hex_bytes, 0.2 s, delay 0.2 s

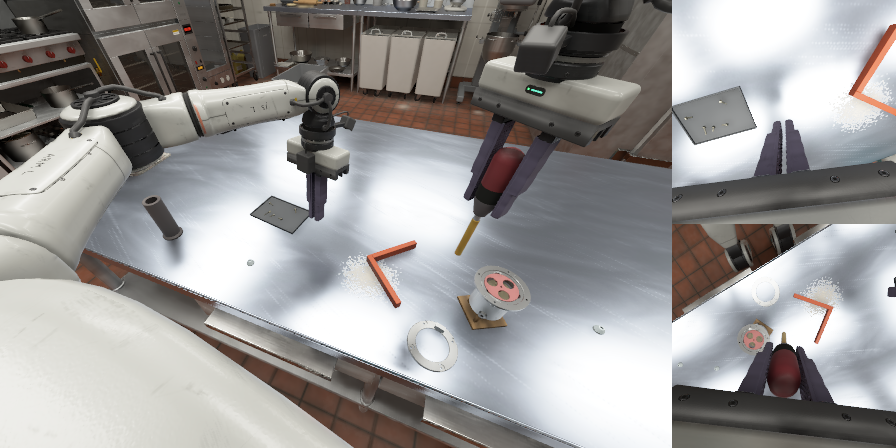R 220 239 289, 0 100 0, -53 0 85, 36. L -46 410 445, -6 99 -12, 80 -3 -60, 7. Base. Head 30 45. Camera 496, 0 71 71, 100 0 0

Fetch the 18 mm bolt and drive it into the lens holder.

800800800800800800CCA7855CD8878427FB923EF6800800800800800
